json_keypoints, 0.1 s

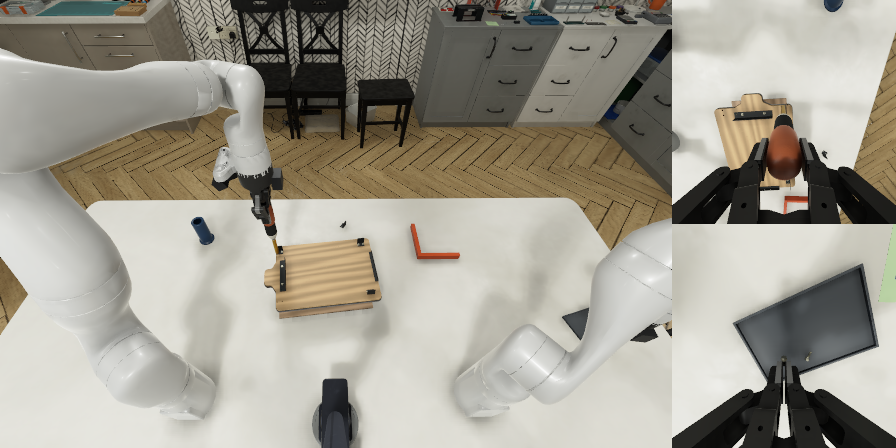R 191 -684 805, 0 0 -100, -13 -99 0, 2. L 414 165 1028, 1 0 -100, 100 5 1, 34. Camera -84 -1 1581, 63 -1 -77, -1 -100 0
{"right": {"points": [190.3, -684.1, 925.5, 192.1, -672.9, 805.5, 189.2, -694.5, 805.5]}, "left": {"points": [412.6, 165.7, 1147.9, 440.7, 166.6, 1028.1, 386.5, 163.8, 1027.7]}}

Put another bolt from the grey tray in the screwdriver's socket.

{"right": {"points": [190.3, -684.1, 925.5, 192.0, -673.8, 805.6, 189.3, -693.6, 805.5]}, "left": {"points": [412.4, 165.5, 1148.0, 423.7, 165.6, 1028.1, 403.5, 164.6, 1028.0]}}
